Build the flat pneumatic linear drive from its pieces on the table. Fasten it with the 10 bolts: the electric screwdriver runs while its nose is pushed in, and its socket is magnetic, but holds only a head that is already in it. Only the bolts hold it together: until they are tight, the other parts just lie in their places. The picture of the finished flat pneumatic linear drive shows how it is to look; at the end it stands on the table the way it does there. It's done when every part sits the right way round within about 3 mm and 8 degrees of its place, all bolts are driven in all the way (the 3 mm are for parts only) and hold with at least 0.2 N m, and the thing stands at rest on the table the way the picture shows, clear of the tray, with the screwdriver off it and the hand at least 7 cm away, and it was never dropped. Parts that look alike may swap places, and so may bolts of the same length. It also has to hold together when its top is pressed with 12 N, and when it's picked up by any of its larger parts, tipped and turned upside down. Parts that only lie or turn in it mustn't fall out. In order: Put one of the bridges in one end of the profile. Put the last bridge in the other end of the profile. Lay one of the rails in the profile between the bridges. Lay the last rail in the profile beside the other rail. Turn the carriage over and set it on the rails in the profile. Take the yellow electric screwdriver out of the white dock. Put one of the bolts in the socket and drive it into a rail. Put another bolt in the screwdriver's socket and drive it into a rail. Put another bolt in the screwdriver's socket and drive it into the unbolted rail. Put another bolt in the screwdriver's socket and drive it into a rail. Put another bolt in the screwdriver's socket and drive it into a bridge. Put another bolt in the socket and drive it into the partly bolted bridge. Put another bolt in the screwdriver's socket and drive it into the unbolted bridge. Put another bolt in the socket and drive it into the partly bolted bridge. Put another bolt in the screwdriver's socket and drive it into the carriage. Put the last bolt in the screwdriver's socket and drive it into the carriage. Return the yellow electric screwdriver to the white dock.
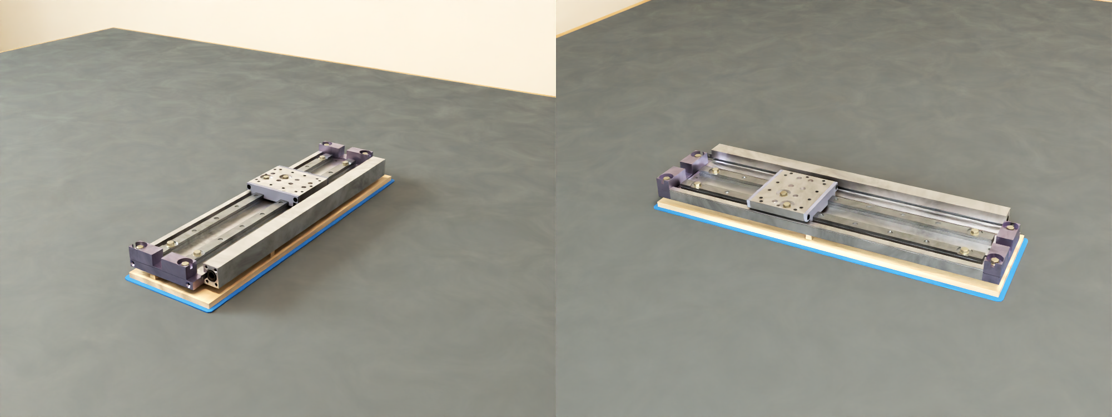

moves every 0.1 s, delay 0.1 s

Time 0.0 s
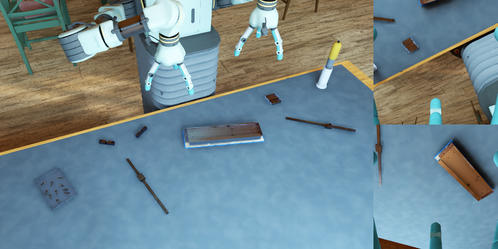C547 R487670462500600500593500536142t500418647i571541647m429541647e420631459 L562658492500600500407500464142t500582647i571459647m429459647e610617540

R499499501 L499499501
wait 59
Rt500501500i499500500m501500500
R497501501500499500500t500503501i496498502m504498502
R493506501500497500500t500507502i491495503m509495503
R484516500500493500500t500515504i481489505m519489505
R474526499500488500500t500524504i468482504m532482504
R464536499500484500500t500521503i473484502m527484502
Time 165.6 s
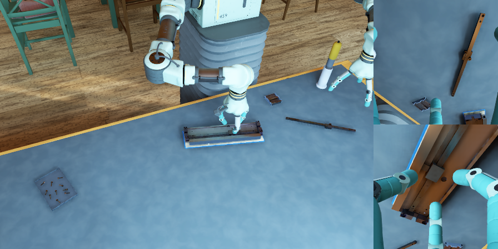C547 R545728468501600500490500599050t500466647i528516647m472516647e475667479 L665711497500600500535500406142t500582647i571459647m429459647e675639567

R480490494500497500500 L488506496500507500500t500484504i479512505m521512505
R469486490500494500500 L483511492500511500500t500474504i466520504m534519504
R459482485500492500500 L478517489500515500500t500480502i474515501m526515501
R452479482500491500500 L473520488500518500500t500481499i476514497m524514497
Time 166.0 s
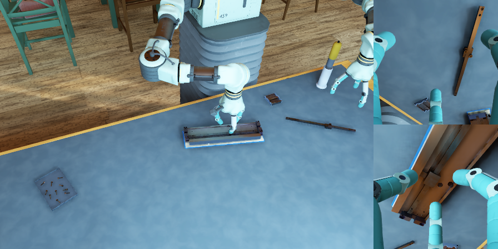C547 R540726466501600500486500599050t500466647i528516647m472516647e470664479 L662714496500600500528500404102t500564651i549472652m451472652e674640564

R449476481500490500500 L471522487500520500500t500491497i491505496m509506496
R447475482500490500500 L471522486500520500500t500478492i478513486m522513486
R450476484500490500500 L471523486499520500500t500481492i486508490m514508490
R455478486500491500500 L471523486499520500500t500477491i484510489m516509489
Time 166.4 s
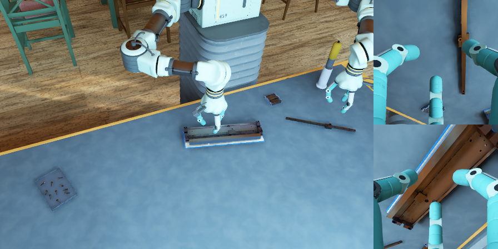C547 R522718459501600500474500597050t500466647i528516647m472516647e455657483 L652722491500600501505501400048t500541648i524486647m476487647e670644557

R464482489500493500500 L472521487499519500500t500506500i511494496m489494496
R474487492500495500500 L475519488500518500500t500506495i512493495m488493495
R485492496500497500500 L481514491500514500500t500506492i513492495m487492495
L486510494500510500500
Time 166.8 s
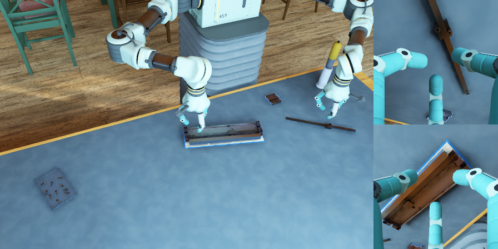C547 R507712454501600500465501594050t500466647i528516647m472516647e445652488 L642730485500600500481500402037t500532642i521488636m479488636e665649549

L492505497499505500500t500498494
Lt500499499
Lt500500501
Lt500501501
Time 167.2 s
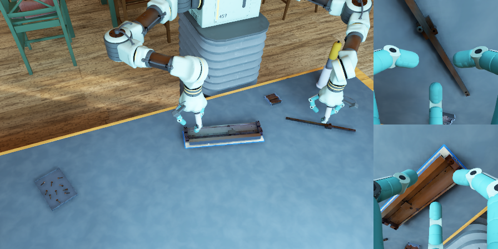C547 R506711453501600500464500593050t500466647i528516647m472516647e444651489 L638733483500600500472500404045t500531633i527485633m473484633e662651546

Lt500500499
hold
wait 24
L500501501i499501500m501501500
L500505501t500497499i495503498m505503498
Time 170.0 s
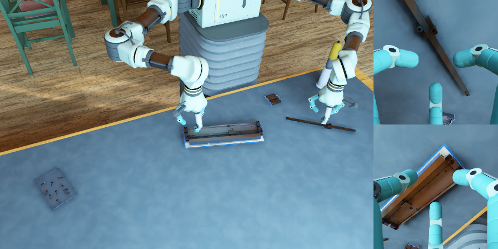C547 R506711454501600500464501593050t500466647i528516647m472516647e444651489 L638733483500600500472500404046t500531633i527485632m473484633e663651546

L499511501500501500500t500493497i489506495m511506495
L499517502t500488494i483510490m517510490
L499520502t500487494i484509491m516509491
L500520502t500488495i487507493m513508493
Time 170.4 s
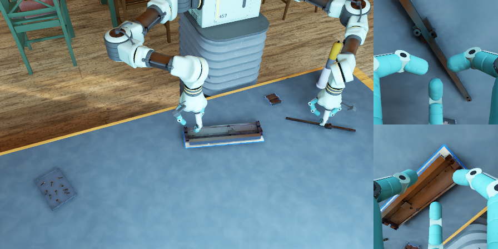C547 R506711454501600500464501593050t500466647i528516647m472516647e444651489 L638738483500600500471500404019t500521628i513492626m487492626e662653546

L500518502t500494500i494503500m506503500
L501515501t500508506i512493509m488493509
L500511501t500510507i513492510m487492509
L500507501i511493507
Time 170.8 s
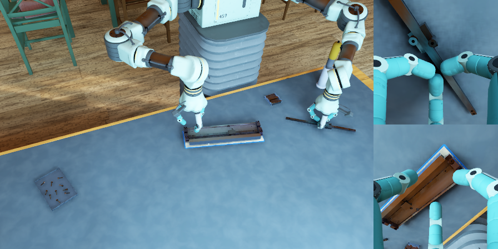C547 R506711454501600500464501593050t500466647i528516647m472516647e444651489 L638745484500600500471500404015t500518630i512493628m488493629e661658545

L500503501
Lt500501500
hold
Lt500492500i493504500m507504500
Lt500496499i496502498m504502498
